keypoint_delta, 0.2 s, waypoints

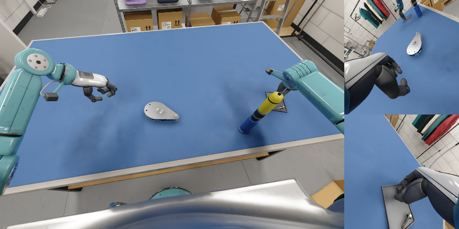R 510 517 432, 0 100 0, 85 0 52, 9, tips 15 35 125, 21 59 125, 4 58 125. L -263 432 345, 0 100 0, -88 0 -48, 9, tips 17 -30 107, 18 -64 108, 7 -44 74. Base. Head -8 58. Camera 1295, 0 85 53, 100 0 0

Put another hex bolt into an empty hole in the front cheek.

R500501500505501503496500497t500505499i500499500m500499500 L500500500504500503496500498t500500499i500500500m500500499
